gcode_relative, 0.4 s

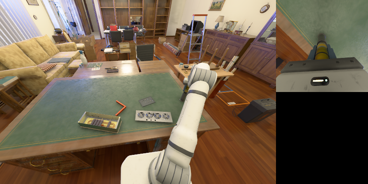R 616 -403 136, 0 1 -100, 47 88 1, 33. Base. Camera 7 140 709, 74 -9 -66, -12 -99 0

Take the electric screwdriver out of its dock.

G91 G1 X0.7 Y-0.4 Z21.9 A0.0 B0.0 C0.0 S0.0
